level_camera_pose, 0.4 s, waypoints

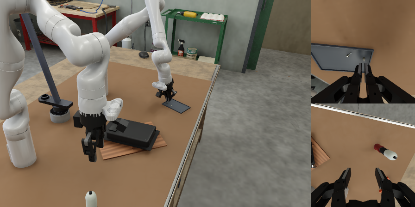R -147 531 612, 0 100 0, -15 0 -99, 58. L 122 786 1399, 20 94 28, -82 0 57, 6. Camera 829, 3 51 86, 100 -6 0
R463633403500600500485500401058 L530696600520594528418500557006

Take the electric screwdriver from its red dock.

R463628379500600500457500410058 L531696600520594528418501557008
